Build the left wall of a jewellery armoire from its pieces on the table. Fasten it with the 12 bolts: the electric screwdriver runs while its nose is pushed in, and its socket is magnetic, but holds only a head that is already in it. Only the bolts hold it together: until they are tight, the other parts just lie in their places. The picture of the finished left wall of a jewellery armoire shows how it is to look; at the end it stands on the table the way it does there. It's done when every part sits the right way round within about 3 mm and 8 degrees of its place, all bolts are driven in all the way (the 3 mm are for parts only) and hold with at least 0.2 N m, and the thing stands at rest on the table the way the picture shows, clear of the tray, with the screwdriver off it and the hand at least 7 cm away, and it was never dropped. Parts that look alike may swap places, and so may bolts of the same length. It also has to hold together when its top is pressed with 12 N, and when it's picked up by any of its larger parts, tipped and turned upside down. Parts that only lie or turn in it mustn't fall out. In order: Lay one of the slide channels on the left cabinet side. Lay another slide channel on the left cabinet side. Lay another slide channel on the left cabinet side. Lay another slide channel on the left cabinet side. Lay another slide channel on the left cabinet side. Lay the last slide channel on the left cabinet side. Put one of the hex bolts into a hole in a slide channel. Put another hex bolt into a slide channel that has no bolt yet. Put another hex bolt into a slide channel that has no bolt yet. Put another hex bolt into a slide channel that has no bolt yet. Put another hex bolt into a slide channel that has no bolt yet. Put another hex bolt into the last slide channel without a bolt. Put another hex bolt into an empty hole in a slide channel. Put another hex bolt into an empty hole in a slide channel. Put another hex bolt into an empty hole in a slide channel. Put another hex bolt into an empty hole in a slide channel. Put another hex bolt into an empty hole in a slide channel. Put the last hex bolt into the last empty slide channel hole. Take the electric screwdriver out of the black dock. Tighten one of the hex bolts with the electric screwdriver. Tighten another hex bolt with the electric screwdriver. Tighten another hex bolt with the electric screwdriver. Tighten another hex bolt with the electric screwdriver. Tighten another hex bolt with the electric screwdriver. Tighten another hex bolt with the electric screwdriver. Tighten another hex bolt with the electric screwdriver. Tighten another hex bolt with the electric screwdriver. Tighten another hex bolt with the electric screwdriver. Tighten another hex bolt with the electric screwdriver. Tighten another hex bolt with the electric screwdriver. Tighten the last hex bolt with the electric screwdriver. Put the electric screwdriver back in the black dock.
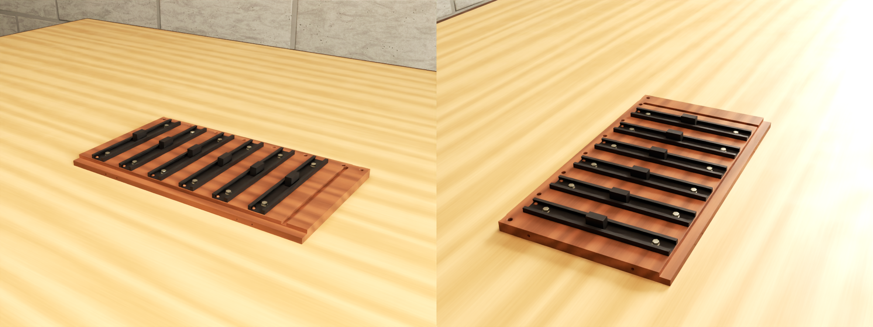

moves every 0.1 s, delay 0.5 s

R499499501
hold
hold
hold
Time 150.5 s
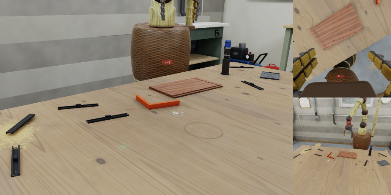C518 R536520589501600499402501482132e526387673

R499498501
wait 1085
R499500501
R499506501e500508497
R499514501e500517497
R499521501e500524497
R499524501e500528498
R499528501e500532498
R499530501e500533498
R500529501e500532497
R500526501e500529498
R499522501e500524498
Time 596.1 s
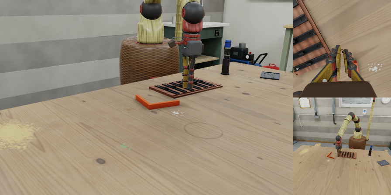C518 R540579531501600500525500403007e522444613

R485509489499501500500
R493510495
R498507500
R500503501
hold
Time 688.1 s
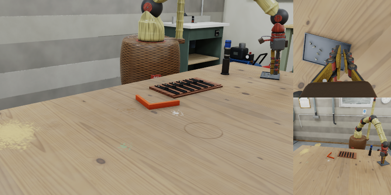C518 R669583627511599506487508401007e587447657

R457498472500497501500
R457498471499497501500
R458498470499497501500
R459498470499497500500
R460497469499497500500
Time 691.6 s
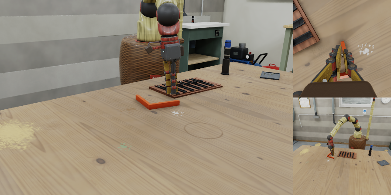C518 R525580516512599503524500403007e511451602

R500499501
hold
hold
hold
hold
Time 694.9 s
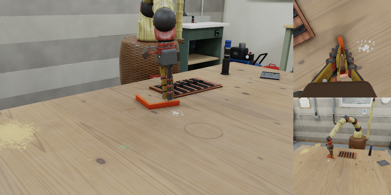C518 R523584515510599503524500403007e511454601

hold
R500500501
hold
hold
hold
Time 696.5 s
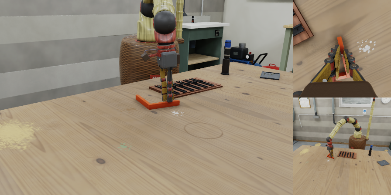C518 R523586515510599503524500403014e511456600

R500498501
R500497501499500501500
R500496501498499504500
R500495501497499508500
R501495501496499512500
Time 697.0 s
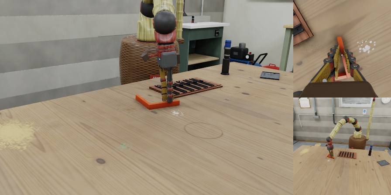C518 R524586515510599503524500403014e511456600

R502496502495498515500
R503496502494498516500
R503496502494498517500e524500500
R502496501494498517500
R502496500494498517500
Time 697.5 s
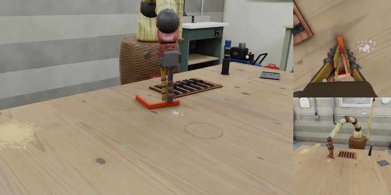C518 R523585515502600500525499403015e515453602

R502499502495498517500
R502498502494498517500
R501498502494498517500
R501498502494498517500
R501499501494498517500
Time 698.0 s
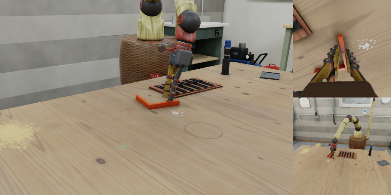C518 R525584515474596489530497405015e526451605

R501499501494498516500
R501499501494498516500
R501499501494498517500
R501500501494498517500
R502500501494498517500
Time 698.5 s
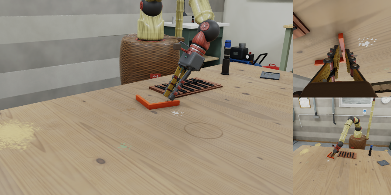C518 R526584516448583479534497406015e537457606

R501501502494499517500
R501501502494498516496
R500501502494498516500
R499501502494498515500
R499501501495498512506
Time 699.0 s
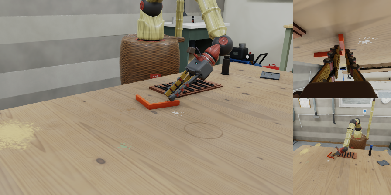C518 R527585516427561469538498408015e547468605

R500500501497499509500
R500499501498500505500
hold
R498498501
hold
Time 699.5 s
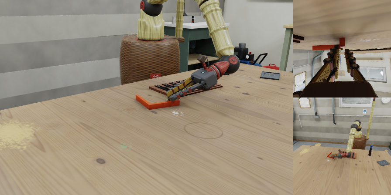C518 R527587517415535461541500409012e554483604

hold
hold
hold
R499498501
hold
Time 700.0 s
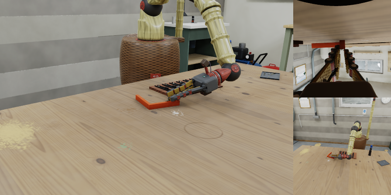C518 R527587517413529460542501409011e555486604

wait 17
R497498500500501500500
R495499499500502500500
R494499499500502500500
R494500499
R495499499
R496499500
R497499500
hold
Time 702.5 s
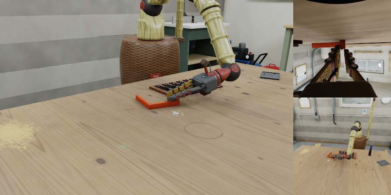C518 R526587516412529462540501408011e555487603

hold
R499498501
hold
hold
hold
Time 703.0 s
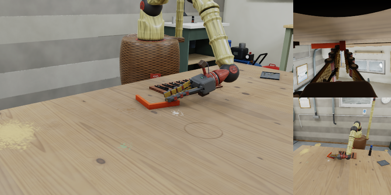C518 R525588516412529462540501408011e554487603

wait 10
R499498501500501499500
hold
hold
R500498501
R500498501
hold
hold
hold
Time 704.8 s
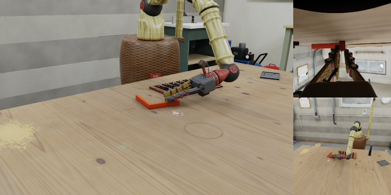C518 R525587516412529463539501408011e554487603

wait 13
R499498501500500500496
hold
hold
hold
hold
hold
hold
hold
hold
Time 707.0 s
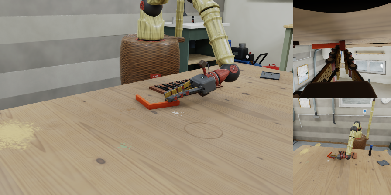C518 R525587516412529463539501408007e554487603

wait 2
R499497501
R498495502
R498490502
R498486503
R498482506500500499500
R500481510501500497500
R503483518503500493500
R506488527505501489500
R510494539507501484500
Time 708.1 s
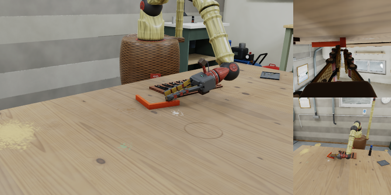C518 R525584516412529463539501408007e553484603

R514499546508501480500
R515502552509501478500
R516502553510501477500
R516501553510501476500
R517500551510501476500
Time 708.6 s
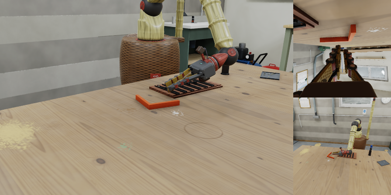C518 R527578528418545465539501408007e552465611

R517500552511501477500
R518500552511501477500
R517499553511501477500
R516499553511500477500
R516500551510500477500
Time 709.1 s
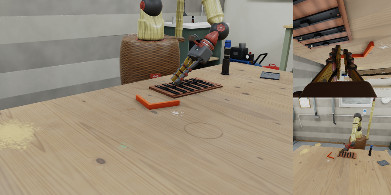C518 R537579555443579475539499408007e545439627

R515502548510501478500
R513506540509501481500
R509509530507500485500
R504511518504500491500
R501509508502500495500
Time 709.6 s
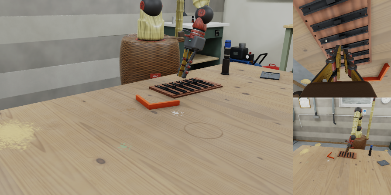C518 R546579583479597491539499408007e534423641

R499506503
R499503502501500499500
R499501501
hold
hold
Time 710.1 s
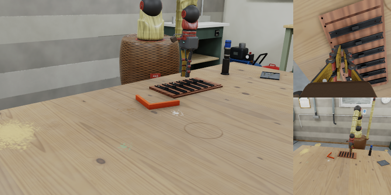C518 R550583596501600499539499408007e530421641

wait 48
R499500501
R499501501
R498502500
R498502500
hold
R499500501
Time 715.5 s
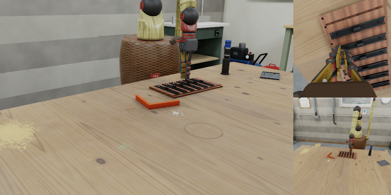C518 R550585597501600500539500408007e530422640

hold
R498499500
R498499501
R499499502
hold
